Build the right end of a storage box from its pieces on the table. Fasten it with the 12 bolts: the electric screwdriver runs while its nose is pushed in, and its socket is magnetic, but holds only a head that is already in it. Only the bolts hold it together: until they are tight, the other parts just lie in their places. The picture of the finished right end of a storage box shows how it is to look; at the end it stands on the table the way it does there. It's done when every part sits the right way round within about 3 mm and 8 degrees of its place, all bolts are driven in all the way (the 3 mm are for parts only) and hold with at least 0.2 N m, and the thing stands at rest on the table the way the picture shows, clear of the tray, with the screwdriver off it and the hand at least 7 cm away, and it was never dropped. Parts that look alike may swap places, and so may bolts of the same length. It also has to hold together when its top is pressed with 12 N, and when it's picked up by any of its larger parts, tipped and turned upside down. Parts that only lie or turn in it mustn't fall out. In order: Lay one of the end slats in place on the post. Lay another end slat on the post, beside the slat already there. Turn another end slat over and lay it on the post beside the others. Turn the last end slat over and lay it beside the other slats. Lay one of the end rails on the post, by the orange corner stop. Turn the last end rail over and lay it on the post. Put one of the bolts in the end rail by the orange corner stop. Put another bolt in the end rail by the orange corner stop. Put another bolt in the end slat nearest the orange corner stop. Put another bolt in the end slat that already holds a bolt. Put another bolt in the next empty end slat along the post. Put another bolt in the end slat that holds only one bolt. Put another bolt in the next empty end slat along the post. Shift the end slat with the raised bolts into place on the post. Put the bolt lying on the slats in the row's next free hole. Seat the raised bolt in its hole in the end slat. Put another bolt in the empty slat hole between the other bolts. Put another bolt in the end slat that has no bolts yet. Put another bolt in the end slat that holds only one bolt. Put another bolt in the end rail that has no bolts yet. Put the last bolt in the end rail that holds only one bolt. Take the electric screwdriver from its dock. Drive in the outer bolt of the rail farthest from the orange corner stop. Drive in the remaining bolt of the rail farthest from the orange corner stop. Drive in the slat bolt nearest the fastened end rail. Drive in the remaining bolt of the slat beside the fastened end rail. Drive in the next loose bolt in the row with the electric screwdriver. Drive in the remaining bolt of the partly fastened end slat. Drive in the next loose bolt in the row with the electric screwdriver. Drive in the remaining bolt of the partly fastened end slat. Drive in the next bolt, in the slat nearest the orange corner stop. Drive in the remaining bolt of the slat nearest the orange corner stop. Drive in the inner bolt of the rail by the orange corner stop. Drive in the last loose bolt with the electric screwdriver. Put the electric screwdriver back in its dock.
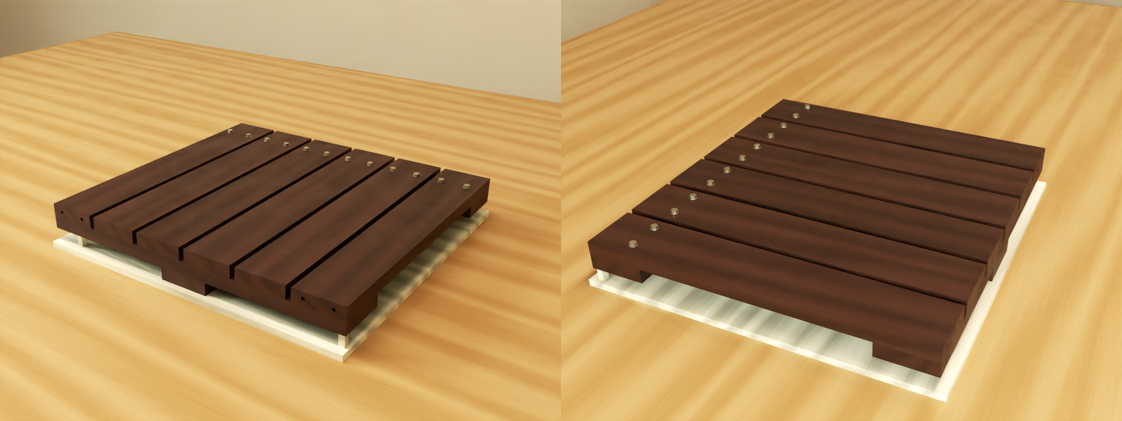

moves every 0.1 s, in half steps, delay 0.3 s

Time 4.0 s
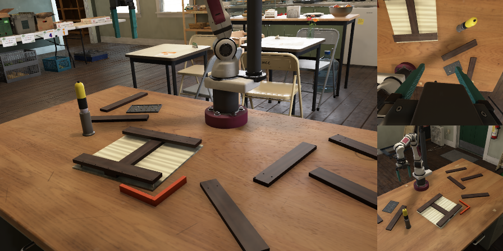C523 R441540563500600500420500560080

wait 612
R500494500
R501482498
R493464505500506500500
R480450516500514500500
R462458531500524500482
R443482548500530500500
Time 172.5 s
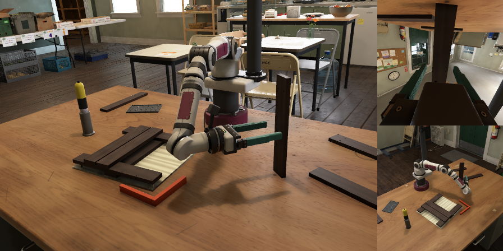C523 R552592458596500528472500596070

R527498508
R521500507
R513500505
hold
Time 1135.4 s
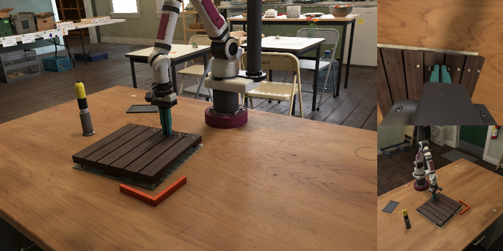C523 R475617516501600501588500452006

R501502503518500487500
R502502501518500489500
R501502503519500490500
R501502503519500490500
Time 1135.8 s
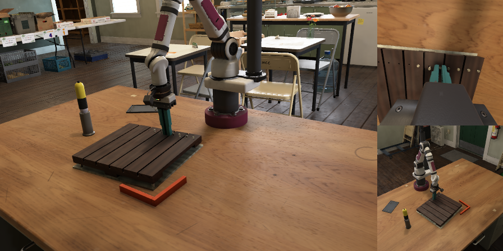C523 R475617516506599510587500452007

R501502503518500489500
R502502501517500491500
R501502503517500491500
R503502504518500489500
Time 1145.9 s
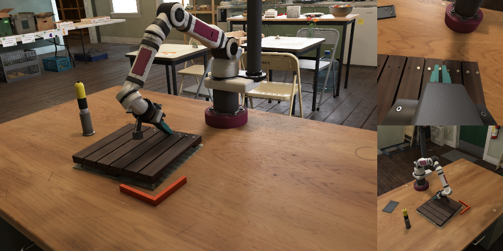C523 R476615517534572561587500451006

hold
hold
hold
hold
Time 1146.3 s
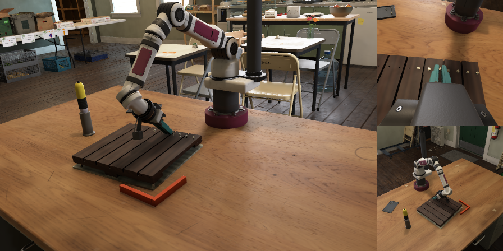C523 R476615517534572561587500452006

hold
hold
hold
hold
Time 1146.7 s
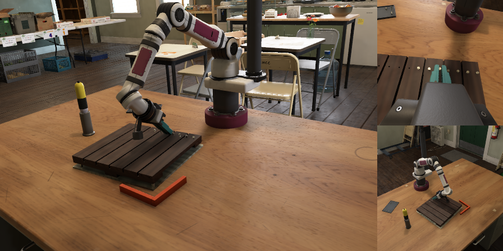C523 R476615517534572561587500451006

hold
hold
hold
hold
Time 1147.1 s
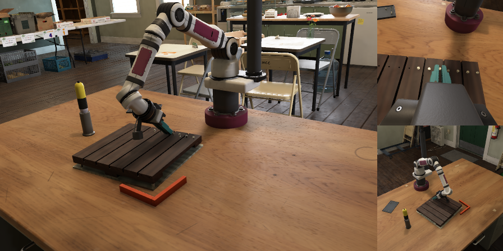C523 R476615517534572561587500451006

hold
hold
hold
hold
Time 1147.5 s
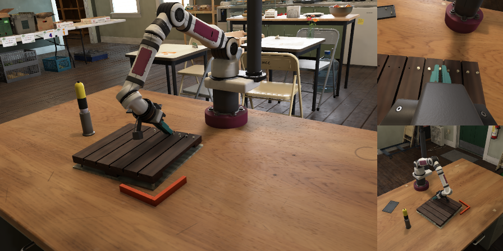C523 R476615517534572561587500451006

hold
hold
hold
hold
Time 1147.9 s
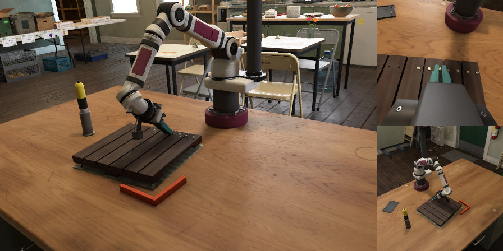C523 R476615517534572561587500451006

hold
hold
hold
hold
hold
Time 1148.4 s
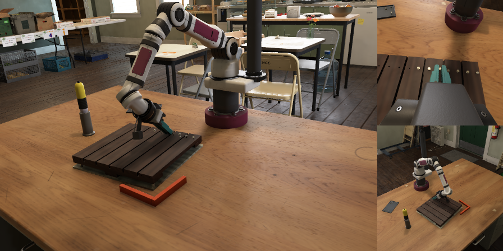C523 R476615517534572561587500451006

hold
hold
hold
hold
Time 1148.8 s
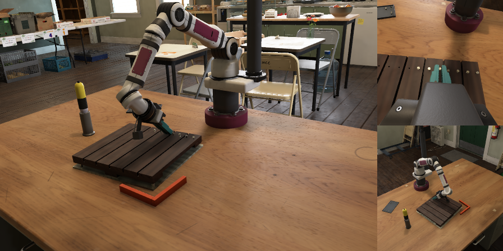C523 R476615517534572560587500451006

hold
hold
hold
hold
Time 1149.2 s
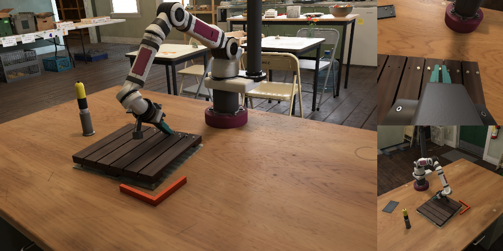C523 R476615517534572560587500451006

hold
hold
hold
hold
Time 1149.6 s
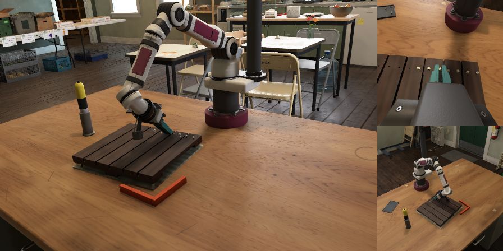C523 R476615517534572560587500451006

hold
hold
hold
hold
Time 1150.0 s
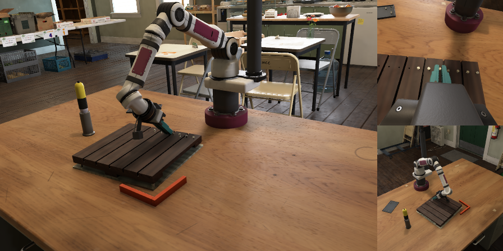C523 R476615517534572560587500451006

hold
hold
hold
hold
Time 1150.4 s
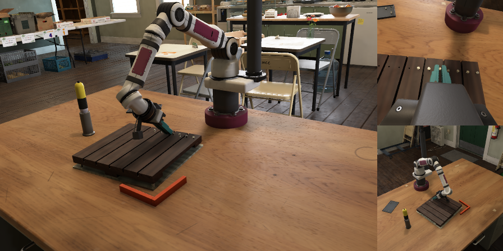C523 R476615517534572560587500451006

hold
hold
hold
hold
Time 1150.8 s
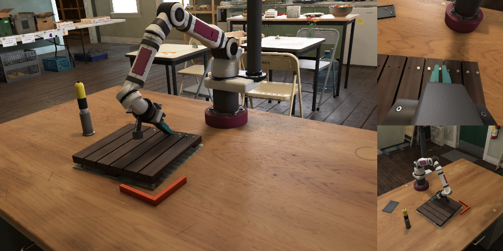C523 R476615517534572560587500451006

hold
hold
hold
hold
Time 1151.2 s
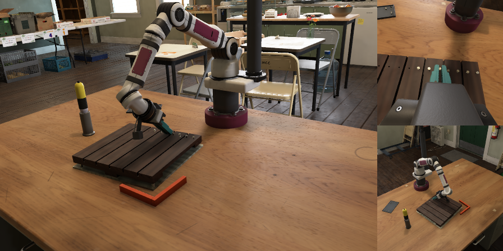C523 R476615517534572560587500451006

hold
hold
hold
hold
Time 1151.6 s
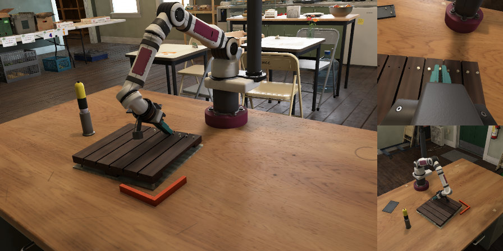C523 R476615517534572560587500451006

hold
hold
hold
hold
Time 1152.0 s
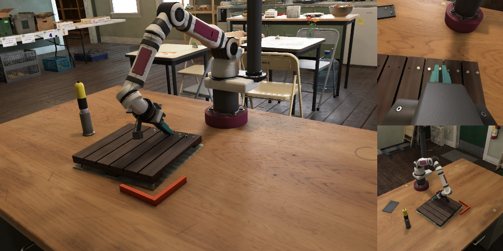C523 R476615517534572560587500451006

hold
hold
hold
hold
hold
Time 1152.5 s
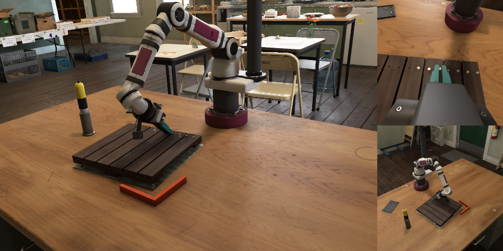C523 R476615517534572560587500451006

hold
hold
hold
hold
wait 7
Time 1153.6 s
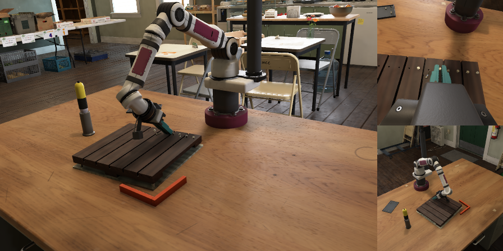C523 R476615517534572560587500451006

hold
hold
hold
hold
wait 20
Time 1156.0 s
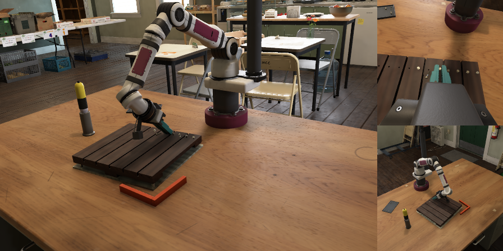C523 R476615517534572560587500451006

hold
hold
hold
hold
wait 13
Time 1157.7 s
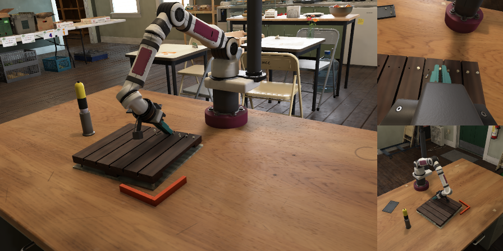C523 R476615517534572560587500451006

hold
hold
hold
hold
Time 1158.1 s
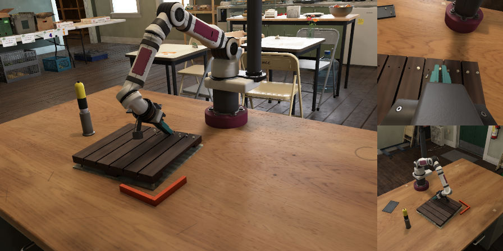C523 R476615517534572560587500451006

hold
hold
hold
hold
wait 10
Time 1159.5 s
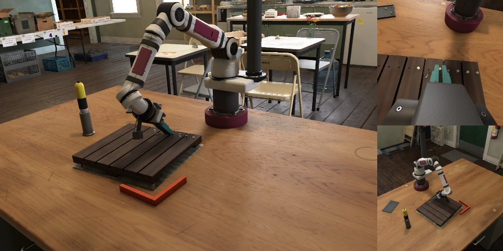C523 R476615517534572560587500451006

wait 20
R500502500500500500515
R500502500500500500506
hold
hold
hold
hold
hold
R500502500495500502500
R498502499488500505500
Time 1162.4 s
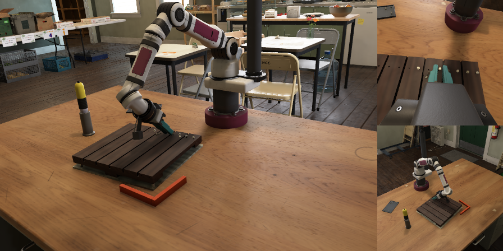C523 R476616517534572561587500451012

R499500497480500512500
R497500496472500517500
R497500496470500517500
R497500496468500516500
R499500497468500516500
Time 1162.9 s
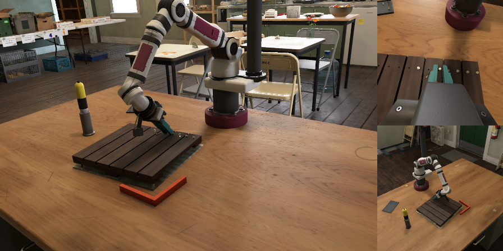C523 R476616517530580553587500451012

R499500497467500518500
R497500496469500519500
R497500496470500517500
R497502496468500516500
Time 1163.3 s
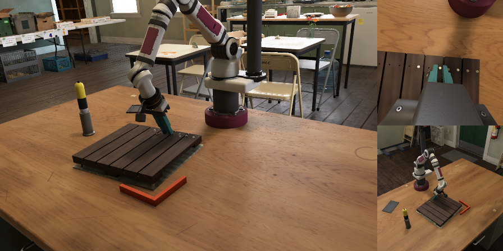C523 R476616516519592533587500451012

R499504497468500516500
R499504497474500513500
R499504497483500509500
R499502497493500505500
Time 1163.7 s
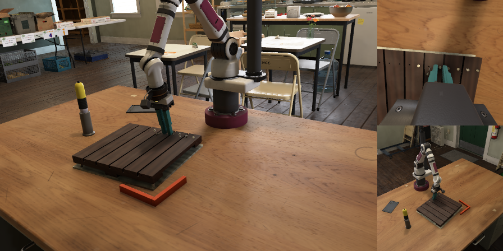C523 R475616516507599511587500451012

hold
hold
R500500500500500500488
hold
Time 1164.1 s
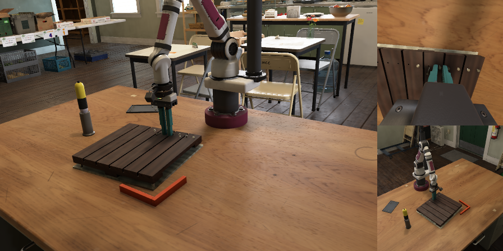C523 R475617515501600501587500451012

hold
hold
hold
hold
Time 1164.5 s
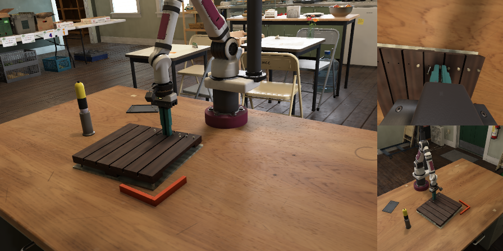C523 R475617515500600501587500451007

hold
hold
hold
hold
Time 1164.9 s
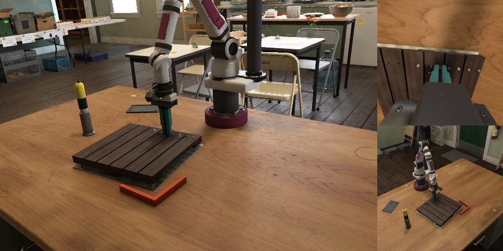C523 R475617515500600500587500451006

hold
hold
hold
hold
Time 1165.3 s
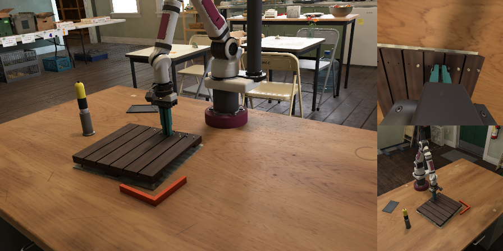C523 R475617515500600501587500451007

hold
hold
hold
hold
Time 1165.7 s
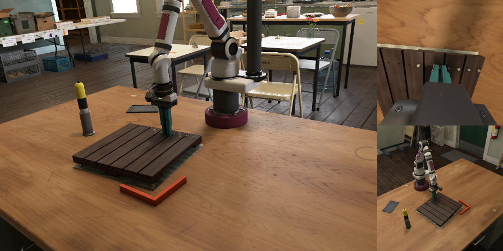C523 R475617515501600501587500451006

hold
hold
hold
hold
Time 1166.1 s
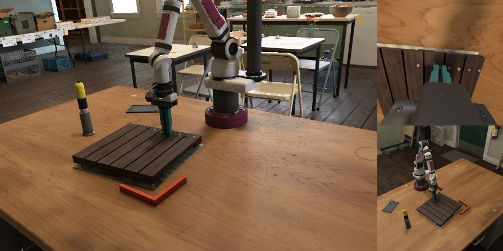C523 R475617515500600500587500451007

hold
R502502501502500497500
R502502501505500496500
hold
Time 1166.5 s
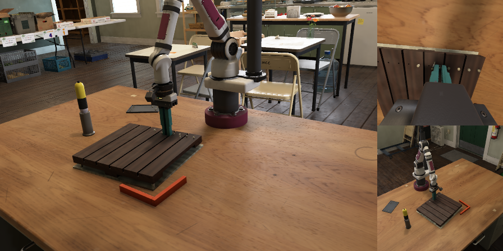C523 R475617515500600500587500451006

R501502498505500496500
R500502500
R500502500503500499500
R500502500503500499500
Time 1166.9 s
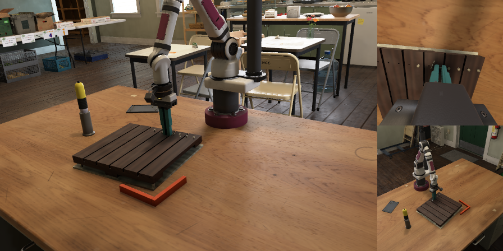C523 R475617515503600503587499451006

hold
R498502499504500497500
hold
R500502500504500497500
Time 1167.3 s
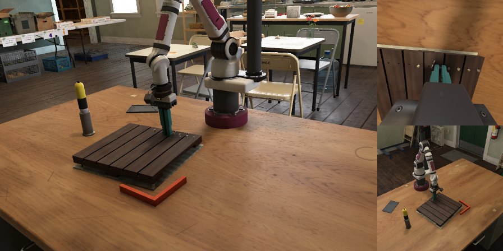C523 R475617515503600505587500451006

R500502500504500497500
hold
R498502499505500496500
hold
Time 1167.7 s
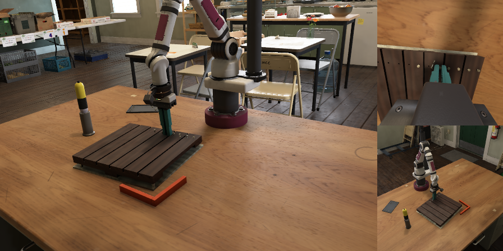C523 R475617516504600506587500451006

R500502500504498497500
R500502500504498497500
hold
R500502500504500497500
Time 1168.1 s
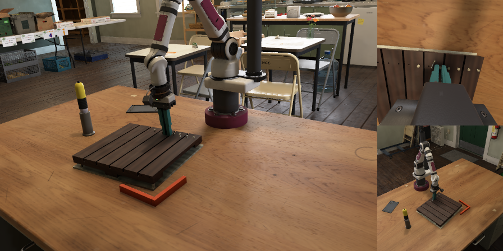C523 R475617516505600508587499451006

R500502500505500496500
R500502500505500496500
R500502500504500497500
R500502500504500497500
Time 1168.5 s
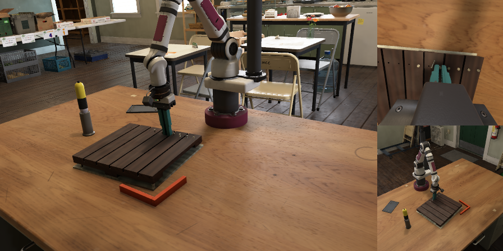C523 R475617516506599510587499451006

R500502500504500497500
R500502500504500497500
R500502500505500496500
R500504500
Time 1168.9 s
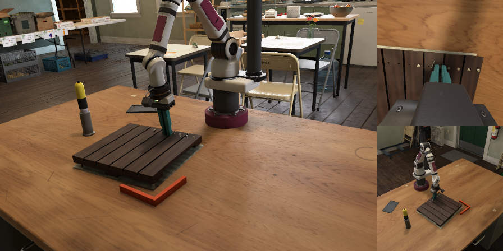C523 R475617516507599512587499451006

R500504500504500497500
R500504500504498497500
R500504500504498497500
R500504500504500497500
